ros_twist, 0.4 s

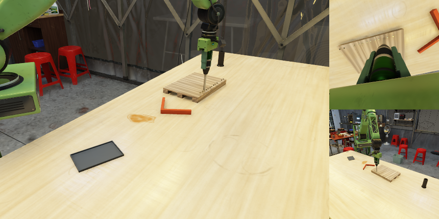R 900 -8 149, -1 0 -100, -88 -47 1, 37. Base. Camera 241 -951 506, 38 81 -45, 90 -43 0

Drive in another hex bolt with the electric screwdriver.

twist: {linear: {x: -0.001, y: -0.001, z: -0.004}, angular: {x: 0.00, y: 0.00, z: 0.00}}
gripper: {position: 0.000}
cmd_vel: {linear: {x: 0.000, y: 0.000}, angular: {z: 0.000}}
